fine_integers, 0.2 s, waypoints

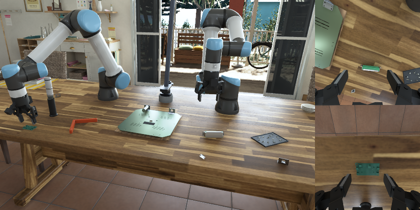R 625 -604 808, -12 0 -99, -2 -100 0, 73. L 375 310 937, 1 -1 -100, -37 93 -1, 85. Camera 1522 347 1338, -90 -24 -37, -26 96 1
62496,-60413,80807,-31336,236,1929,7328,37454,30974,93654,-5842,30799,-170,8523

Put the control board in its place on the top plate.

62514,-60392,80804,-31352,410,1882,7328,39343,33963,94554,-3408,31179,-42,8524
